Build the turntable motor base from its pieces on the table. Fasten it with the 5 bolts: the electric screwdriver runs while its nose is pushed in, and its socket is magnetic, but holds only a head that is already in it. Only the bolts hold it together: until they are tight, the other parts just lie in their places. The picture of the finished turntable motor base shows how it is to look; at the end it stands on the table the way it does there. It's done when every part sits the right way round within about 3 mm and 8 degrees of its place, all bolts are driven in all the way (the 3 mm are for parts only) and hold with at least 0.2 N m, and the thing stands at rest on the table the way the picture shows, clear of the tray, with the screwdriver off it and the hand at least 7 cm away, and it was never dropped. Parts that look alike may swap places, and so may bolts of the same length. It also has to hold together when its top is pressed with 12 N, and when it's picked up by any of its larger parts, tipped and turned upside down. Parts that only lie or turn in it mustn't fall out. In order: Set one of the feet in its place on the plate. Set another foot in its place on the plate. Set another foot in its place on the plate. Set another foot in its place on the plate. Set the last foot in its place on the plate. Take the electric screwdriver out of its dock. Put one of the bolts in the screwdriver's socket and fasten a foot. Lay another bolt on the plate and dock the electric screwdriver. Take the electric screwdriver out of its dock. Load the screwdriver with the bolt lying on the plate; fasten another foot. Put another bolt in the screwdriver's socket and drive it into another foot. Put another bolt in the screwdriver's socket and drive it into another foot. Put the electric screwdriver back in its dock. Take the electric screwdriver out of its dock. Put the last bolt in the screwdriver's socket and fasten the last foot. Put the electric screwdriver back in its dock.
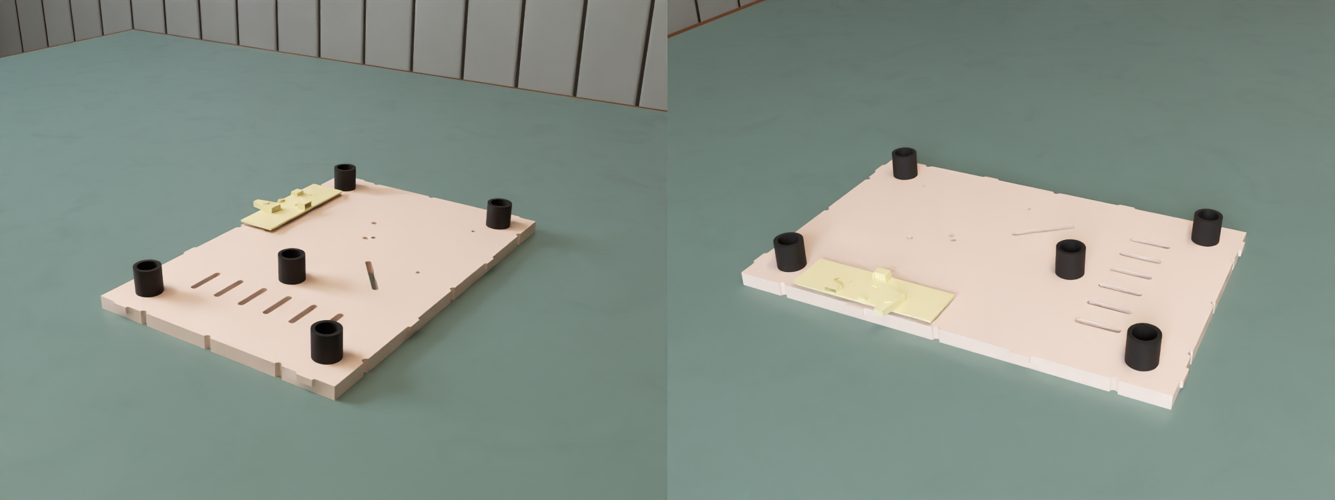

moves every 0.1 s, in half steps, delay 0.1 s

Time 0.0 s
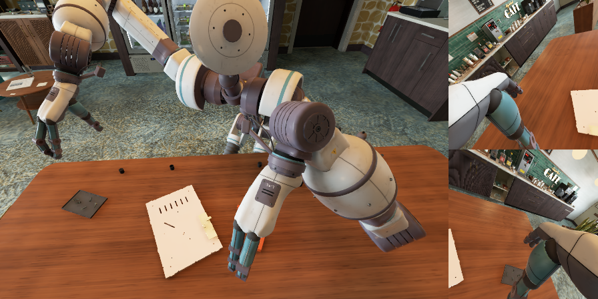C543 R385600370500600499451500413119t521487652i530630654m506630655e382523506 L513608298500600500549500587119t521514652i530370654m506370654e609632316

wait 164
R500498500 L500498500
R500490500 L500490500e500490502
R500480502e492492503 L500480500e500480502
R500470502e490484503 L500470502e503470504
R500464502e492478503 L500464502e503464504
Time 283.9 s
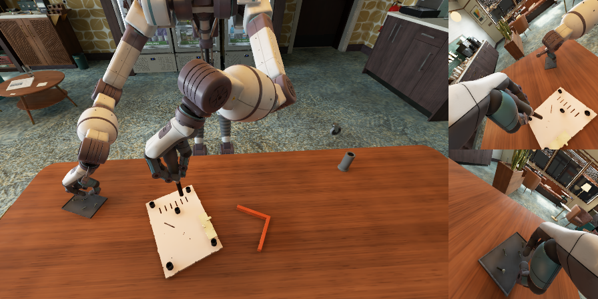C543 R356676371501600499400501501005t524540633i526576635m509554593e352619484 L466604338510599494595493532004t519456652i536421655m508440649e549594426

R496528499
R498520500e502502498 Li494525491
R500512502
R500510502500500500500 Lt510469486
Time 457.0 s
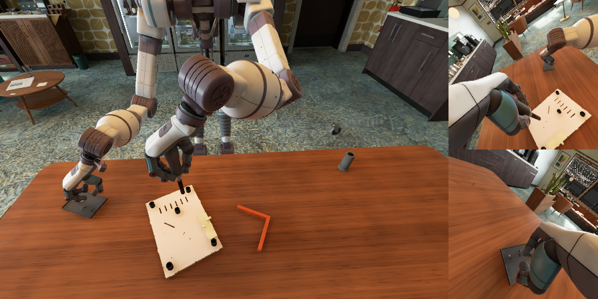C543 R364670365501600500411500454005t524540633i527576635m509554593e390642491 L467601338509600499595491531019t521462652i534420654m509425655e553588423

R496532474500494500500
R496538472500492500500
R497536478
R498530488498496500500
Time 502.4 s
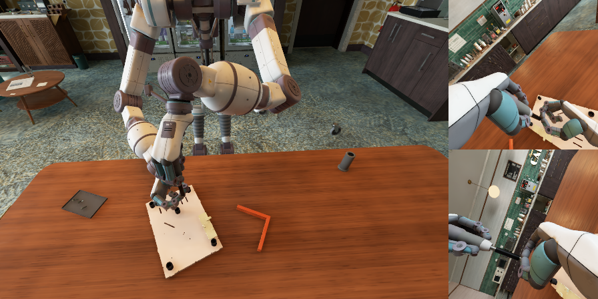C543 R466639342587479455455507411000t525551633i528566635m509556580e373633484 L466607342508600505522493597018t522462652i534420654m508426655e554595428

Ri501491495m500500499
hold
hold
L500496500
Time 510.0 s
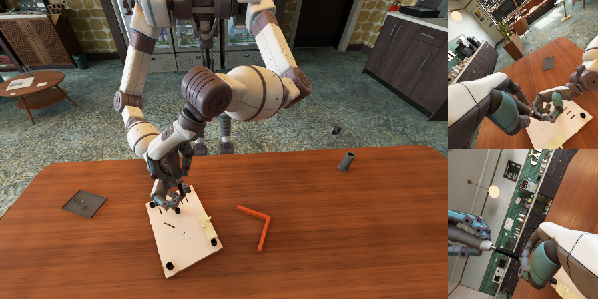C543 R466639342587479455455507411000t525551634i528566636m509556579e373633484 L466608341508600497595494532018t521462652i534420654m508426655e561587425

L500506500
L500508500
L500510502
L500510502t505469488
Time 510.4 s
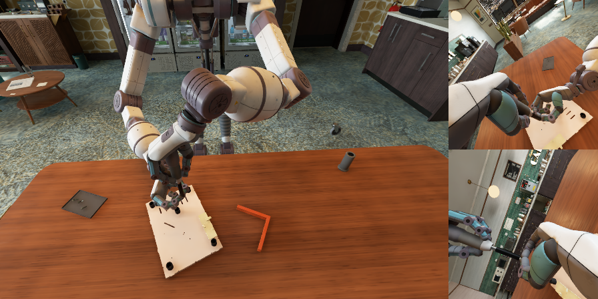C543 R466639342587479455455507411000t525551634i528566636m509556579e373633484 L465609341508600497595494532018t521462652i534420654m508426655e561588425

L500510500
L500510500i497522492
L500512502
R500498500 L500498500
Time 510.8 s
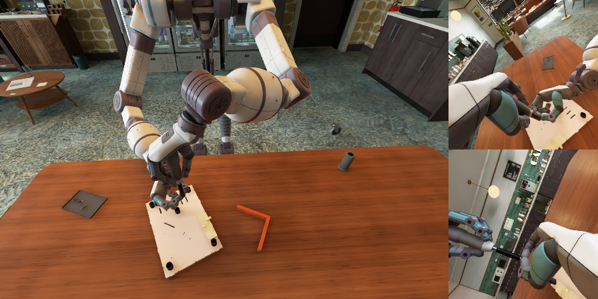C543 R466639342587479455455507411000t525550634i528566635m509556579e373633484 L466609341508600496595493532018t521462652i534421654m508426655e561588425

L500496502
hold
hold
hold
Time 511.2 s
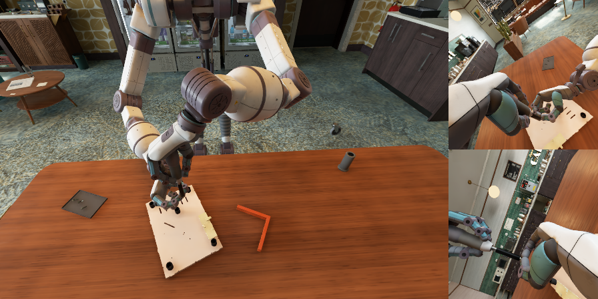C543 R466639342587479455455507411000t525550634i528566635m509556579e372633484 L466609341508600496595493532018t521462652i534421654m508426655e561588425

hold
Lt506469488
hold
L500500502
L500498502
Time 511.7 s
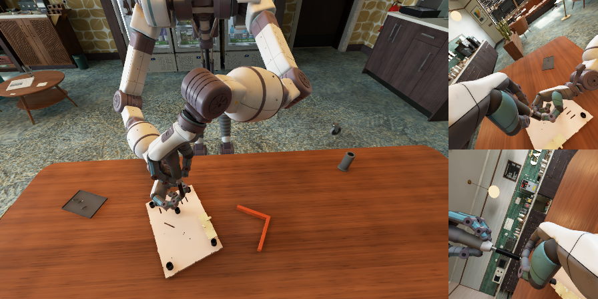C543 R466639342587479455455507411000t525550634i528566635m509556579e372633484 L466608341508600496595494532018t521462652i534420654m508426655e561588425

hold
L498498500
hold
hold
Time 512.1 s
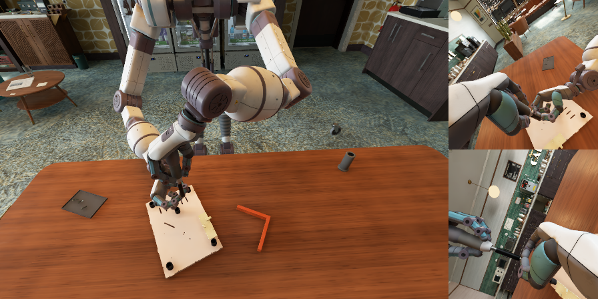C543 R466639342587479455455507411000t525550634i528566635m509556579e372633484 L466608341508600496595493532018t521462652i534420654m508426655e561587425

hold
hold
hold
hold
L500496502
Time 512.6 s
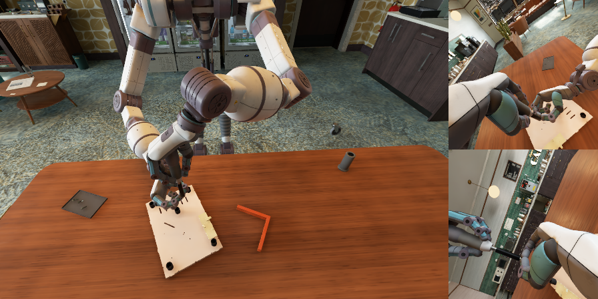C543 R466639342587479455455507411000t525550634i528566635m509556579e372633484 L466608341508600496595493532018t521462652i534420654m508426655e561587425

L500494502
hold
L500496500
hold
hold
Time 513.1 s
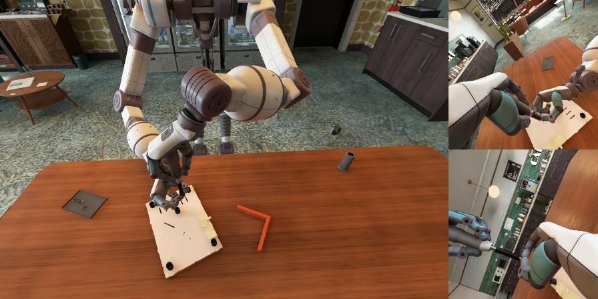C543 R466639342587479455455507411000t525550634i528566635m509556579e373633484 L466608342508600497595494532018t522462652i534420654m508426655e561587425

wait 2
L500496500
L500494502i496523492
L500492502
L500492502i496523491
L500492500
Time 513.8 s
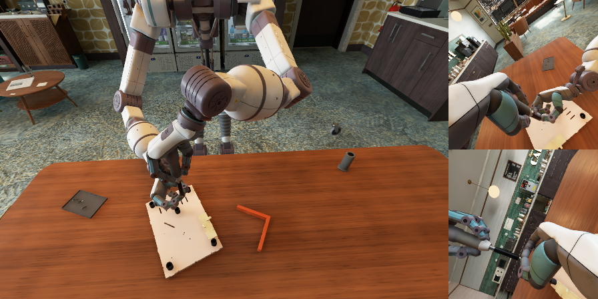C543 R466639342587479455455507411000t525550634i528566635m509556579e373633484 L466607342508600497595494532018t522462652i534420654m508426655e561587425

L500492500
L500490500
L500490500
L500490498
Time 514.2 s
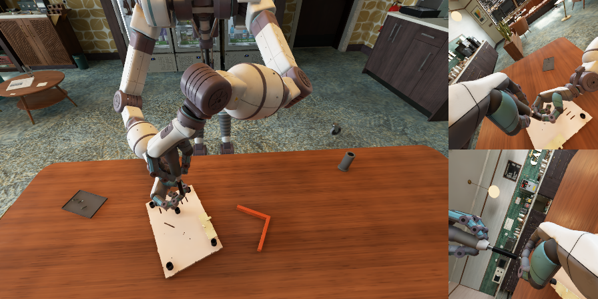C543 R466639342587479455455507411000t525550634i528566635m509556579e373633484 L466606342508600497595494532018t522462652i534420654m508426655e561587424

L501488496
R500502500 L503486492
L504484489
L504484489
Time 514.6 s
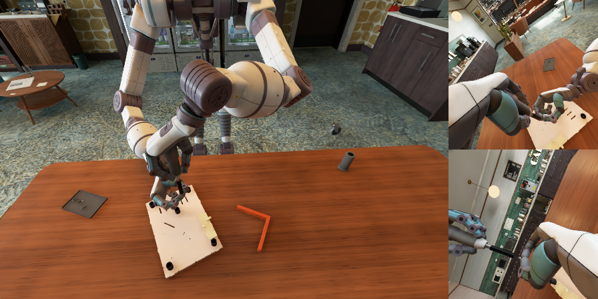C543 R466639342587479455455507411000t525550634i528566635m509556579e373633484 L466604341508600497595494532018t522462652i534420654m508426655e560585424

L504484489
L503488492
L503492495
hold
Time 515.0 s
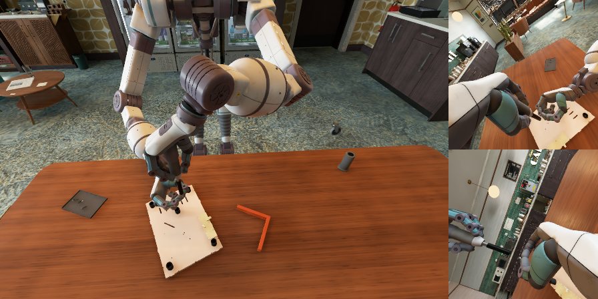C543 R466639342587479455455507411000t525550634i528566635m509556579e373633484 L467601338508600497595494532018t522462652i534420654m508426655e560583422

hold
hold
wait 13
L499502504
L497510510
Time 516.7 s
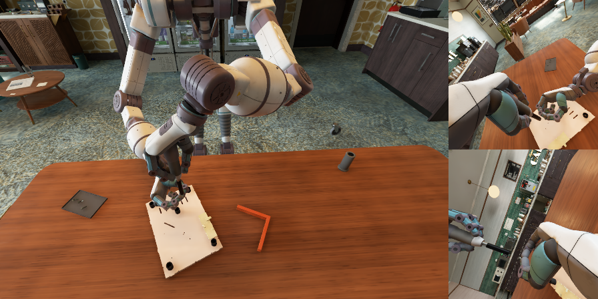C543 R466639342587479455455507411000t525550634i528566635m509556579e373633484 L467601338508600497595494532018t522462652i534420654m508426655e560583422

L496518517500502502500
L497520519
L498516514
L499512506
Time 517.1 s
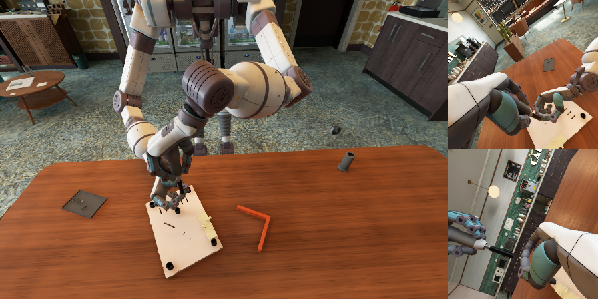C543 R466639342587479455455507411000t525550634i528566635m509556579e373633484 L466605341507600497595494531018t522462652i534420654m508426655e561586424

L498508502
R500498500 L498504500
hold
R500498502
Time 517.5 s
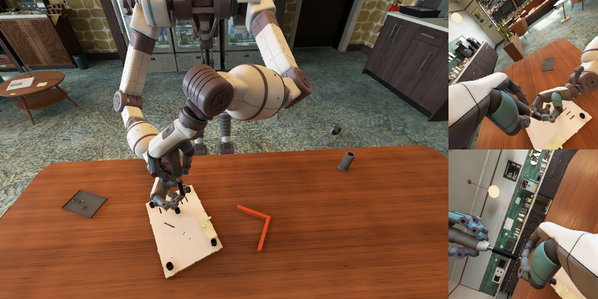C543 R466639342587479455455507411000t525550634i528566635m509556579e373633484 L466607342507600497595494531018t522462652i534420654m508426655e561587425

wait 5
R500500500
hold
hold
hold
hold
L500500500
L498500498
